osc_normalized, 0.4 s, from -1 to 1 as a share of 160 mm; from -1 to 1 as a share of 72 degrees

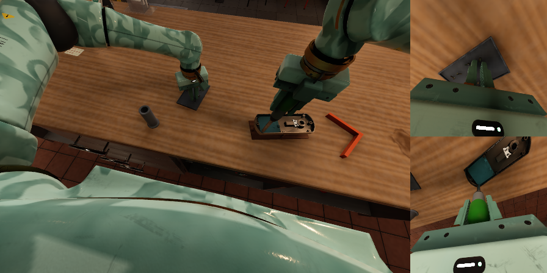R 428 -135 188, -1 0 -100, -14 -99 0, 35. L 550 150 18, 0 0 -100, -52 85 0, 9. Base. Camera 173 14 481, 40 9 -91, 23 -97 0

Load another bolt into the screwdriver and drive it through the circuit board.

[0.002, -0.001, -0.019, 0.000, 0.000, 0.000, 0.55, -0.005, -0.001, -0.027, 0.000, 0.000, 0.000, 1.00, 0.000, 0.000, 0.000]
